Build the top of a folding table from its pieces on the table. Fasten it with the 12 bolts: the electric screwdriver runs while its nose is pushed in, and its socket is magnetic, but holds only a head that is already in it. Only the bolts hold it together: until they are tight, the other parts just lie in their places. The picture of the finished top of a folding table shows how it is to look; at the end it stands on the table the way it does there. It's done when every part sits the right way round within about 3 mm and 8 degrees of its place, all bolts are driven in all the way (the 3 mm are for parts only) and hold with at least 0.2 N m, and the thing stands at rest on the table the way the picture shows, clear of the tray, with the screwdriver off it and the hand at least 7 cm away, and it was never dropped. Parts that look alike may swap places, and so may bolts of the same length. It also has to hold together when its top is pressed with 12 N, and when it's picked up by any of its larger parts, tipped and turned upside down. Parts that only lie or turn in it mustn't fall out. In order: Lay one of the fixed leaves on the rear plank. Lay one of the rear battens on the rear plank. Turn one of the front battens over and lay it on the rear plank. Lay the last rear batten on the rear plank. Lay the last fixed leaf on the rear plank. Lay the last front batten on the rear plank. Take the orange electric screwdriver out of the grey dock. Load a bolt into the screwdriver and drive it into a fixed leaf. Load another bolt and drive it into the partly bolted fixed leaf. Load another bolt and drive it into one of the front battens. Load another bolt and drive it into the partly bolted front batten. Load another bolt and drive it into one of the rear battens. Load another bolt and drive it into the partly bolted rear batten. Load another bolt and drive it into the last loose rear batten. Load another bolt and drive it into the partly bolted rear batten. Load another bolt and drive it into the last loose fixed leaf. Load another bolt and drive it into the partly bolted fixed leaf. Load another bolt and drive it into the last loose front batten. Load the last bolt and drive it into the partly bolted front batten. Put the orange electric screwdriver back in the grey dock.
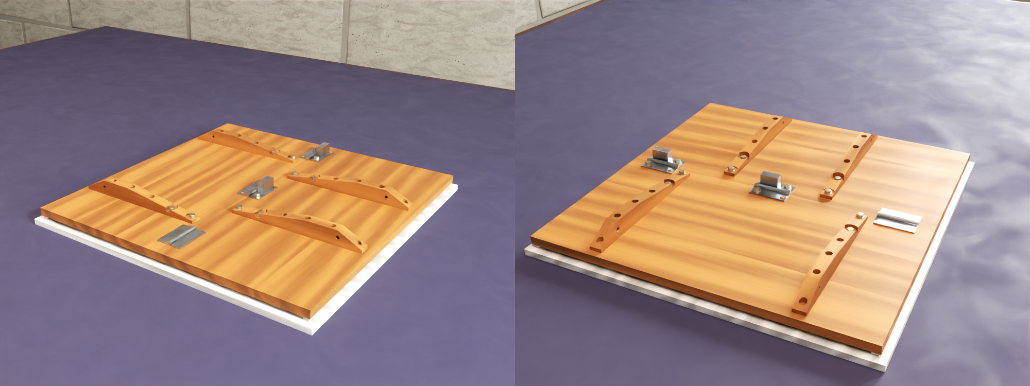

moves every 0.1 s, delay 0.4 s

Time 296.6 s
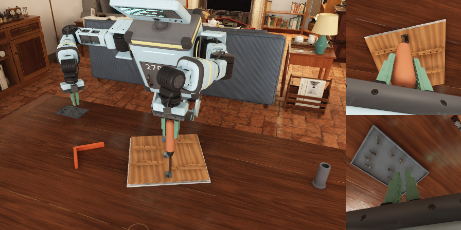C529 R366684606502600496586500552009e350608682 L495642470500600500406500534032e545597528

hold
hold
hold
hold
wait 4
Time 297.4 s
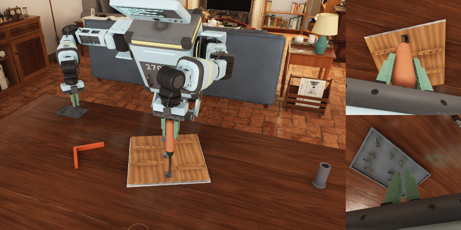C529 R366685606502600496586500552009e350608682 L495642470500600500406500534032e545597528

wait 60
L500500500
L501502500
L502504500
L502504499
L501504499
L500504500
L500503500
L500502500
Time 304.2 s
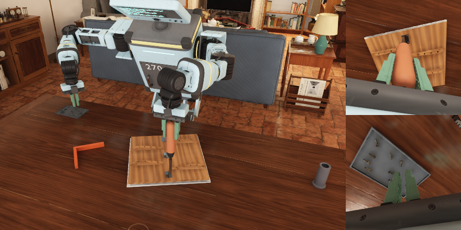C529 R366685606502600496586500552009e350608682 L496644469500600500406500534032e545598528

hold
hold
hold
hold
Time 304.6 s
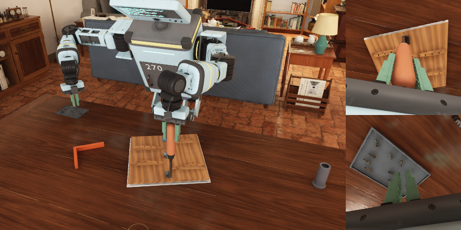C529 R366685606502600496586500552009e350608682 L496646469500600500406500534032e545599528

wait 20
L500500500
R500503500 L500502500
R500506501 L500504501
R499509501500499500500 L500505501
R498510501 L500506500
R499510500500499500500 L500508499
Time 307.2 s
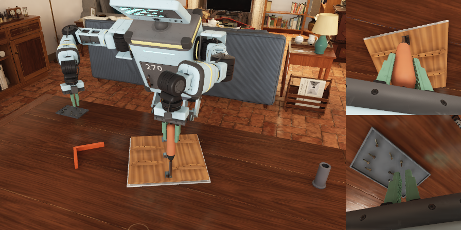C529 R366686606502600496586500552009e350608682 L496646469500600500406500534032e545599528

R500510499 L500508500
R500508499 L500507500
R500506500
R500504500 L501507499
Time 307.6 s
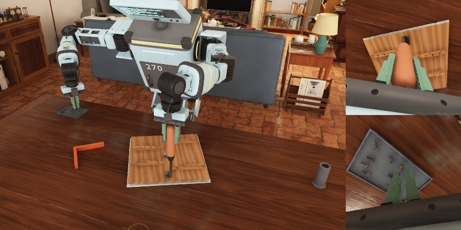C529 R365690607503600496585500553009e349609681 L496648469500600500406500534032e546600528

R499502499
R499501499
hold
R500501499500500500491
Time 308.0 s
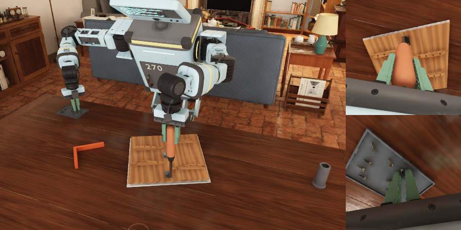C529 R365693607503600496585500553009e349609680 L496648469500600499406500534032e546600528

hold
L500507500
hold
hold
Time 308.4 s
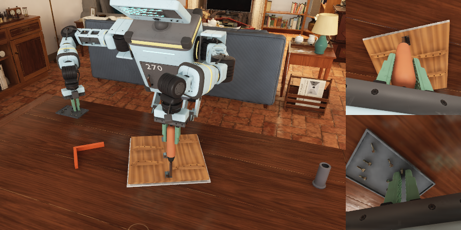C529 R365693607503600496585500553003e349609680 L496648469500600500406500534032e546600528

hold
hold
hold
hold
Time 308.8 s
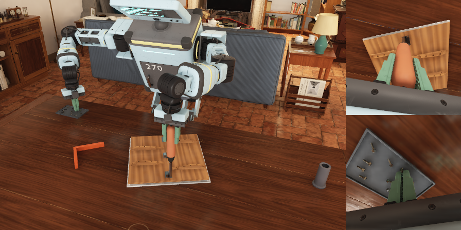C529 R365693607503600496585500553002e349609680 L496648470500600499406500534032e546600528

hold
hold
hold
hold
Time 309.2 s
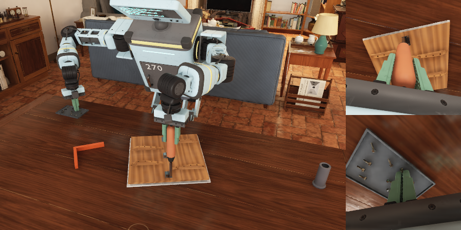C529 R365693607503600496585500553002e349609680 L496648470500600499406500534032e546600528

L500506500
hold
hold
hold
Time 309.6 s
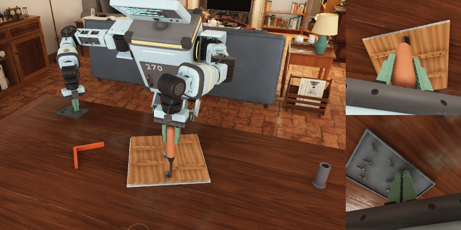C529 R365693607503600496585500553002e349609680 L496648470500600499406500534032e546600528

hold
hold
L500506499
hold
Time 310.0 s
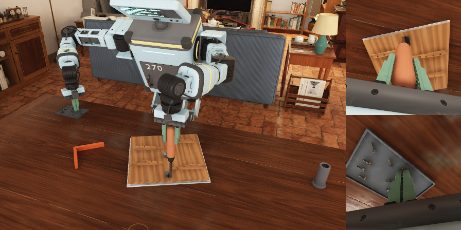C529 R365693607503600496585500553002e349609680 L496648470500600499406500534032e546600528

hold
L500506500
hold
hold
